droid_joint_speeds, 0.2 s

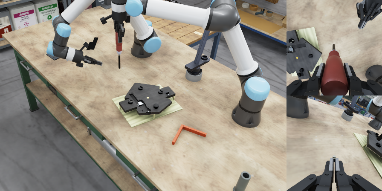R joints -22 31 98 62 78 -19, 448 -383 92, -76 53 -38, 39 84 38, 2. L joints 51 32 52 86 90 29, 410 -225 323, 2 -2 -100, -37 -93 1, 36. Camera 1241 849 1063, -53 -55 -64, -74 67 4

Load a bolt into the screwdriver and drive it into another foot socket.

[0.06, 0.04, 0.30, -0.18, -0.72, 0.67, 1.00, 0.00, -0.01, 0.04, 0.02, 0.00, 0.00, 0.69]
